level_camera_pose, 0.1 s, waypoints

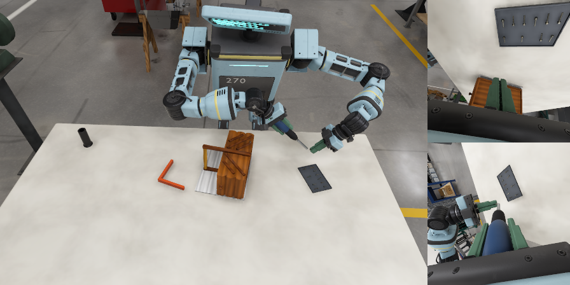R 298 800 859, 71 70 -3, -70 71 3, 34. L 441 917 851, -61 79 3, -5 0 -100, 2. Base. Camera 1823, 0 71 70, 100 0 0
R575700465571570497430571503034 L610729463439579503495500400002 B500500500

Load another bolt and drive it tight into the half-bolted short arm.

R574700465571570497430571503001 L610729463440580503495500400000
